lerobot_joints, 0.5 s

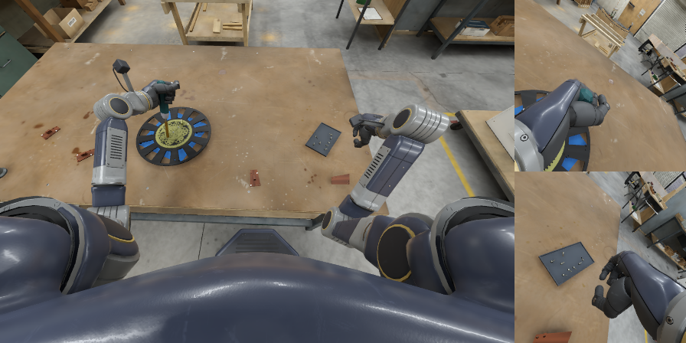R joints 20 22 6 116 7 -101 -12, 453 -333 872, 0 0 -100, 98 -18 0, 4, tips 17 33 106, 18 61 108, 7 44 74, -9 40 66, -21 39 60. L joints 59 42 -51 84 64 -51 51, 632 270 922, 41 -82 -41, -85 -50 17, 0, tips 34 -66 102, 21 -41 66, 5 -39 66, -9 -34 62, -22 -32 59. Torso joints 511. Base. Head 0 64. Camera 96 1 1351, 44 0 -90, 0 -100 0
{"right_j1.pos": 19.9, "right_j2.pos": 21.8, "right_j3.pos": 5.6, "right_j4.pos": 115.7, "right_j5.pos": 7.5, "right_j6.pos": -101.2, "right_j7.pos": -11.8, "right_grip.pos": 4, "right_thumb_x.pos": 17.3, "right_thumb_y.pos": 33.5, "right_thumb_z.pos": 106.0, "right_index_x.pos": 18.3, "right_index_y.pos": 60.6, "right_index_z.pos": 107.6, "right_middle_x.pos": 6.6, "right_middle_y.pos": 43.6, "right_middle_z.pos": 73.8, "right_ring_x.pos": -9.5, "right_ring_y.pos": 40.4, "right_ring_z.pos": 65.6, "right_little_x.pos": -21.1, "right_little_y.pos": 38.9, "right_little_z.pos": 59.8, "left_j1.pos": 58.5, "left_j2.pos": 41.8, "left_j3.pos": -51.4, "left_j4.pos": 83.5, "left_j5.pos": 64.1, "left_j6.pos": -51.0, "left_j7.pos": 50.8, "left_grip.pos": 0, "left_thumb_x.pos": 34.5, "left_thumb_y.pos": -65.6, "left_thumb_z.pos": 101.5, "left_index_x.pos": 20.5, "left_index_y.pos": -40.7, "left_index_z.pos": 65.8, "left_middle_x.pos": 5.0, "left_middle_y.pos": -39.0, "left_middle_z.pos": 66.3, "left_ring_x.pos": -9.0, "left_ring_y.pos": -33.7, "left_ring_z.pos": 62.0, "left_little_x.pos": -22.3, "left_little_y.pos": -32.4, "left_little_z.pos": 58.8, "t1.pos": 510.9, "forward.pos": 0.0, "left.pos": 0.0, "turn_left.pos": 0.0, "pan.pos": 0.0, "tilt.pos": 63.7}

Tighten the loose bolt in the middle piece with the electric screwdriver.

{"right_j1.pos": 20.0, "right_j2.pos": 21.8, "right_j3.pos": 5.6, "right_j4.pos": 115.7, "right_j5.pos": 7.5, "right_j6.pos": -101.2, "right_j7.pos": -11.8, "right_grip.pos": 4, "right_thumb_x.pos": 17.3, "right_thumb_y.pos": 33.3, "right_thumb_z.pos": 106.1, "right_index_x.pos": 18.3, "right_index_y.pos": 60.7, "right_index_z.pos": 107.7, "right_middle_x.pos": 6.5, "right_middle_y.pos": 43.7, "right_middle_z.pos": 73.3, "right_ring_x.pos": -9.5, "right_ring_y.pos": 40.5, "right_ring_z.pos": 65.2, "right_little_x.pos": -20.9, "right_little_y.pos": 38.9, "right_little_z.pos": 59.9, "left_j1.pos": 59.1, "left_j2.pos": 39.3, "left_j3.pos": -49.0, "left_j4.pos": 85.3, "left_j5.pos": 68.2, "left_j6.pos": -47.9, "left_j7.pos": 47.1, "left_grip.pos": 0, "left_thumb_x.pos": 34.1, "left_thumb_y.pos": -67.7, "left_thumb_z.pos": 100.2, "left_index_x.pos": 21.2, "left_index_y.pos": -45.8, "left_index_z.pos": 54.8, "left_middle_x.pos": 4.8, "left_middle_y.pos": -44.1, "left_middle_z.pos": 54.8, "left_ring_x.pos": -11.1, "left_ring_y.pos": -41.8, "left_ring_z.pos": 56.2, "left_little_x.pos": -21.9, "left_little_y.pos": -41.0, "left_little_z.pos": 49.8, "t1.pos": 511.1, "forward.pos": 0.0, "left.pos": -0.1, "turn_left.pos": 0.0, "pan.pos": -0.1, "tilt.pos": 63.6}
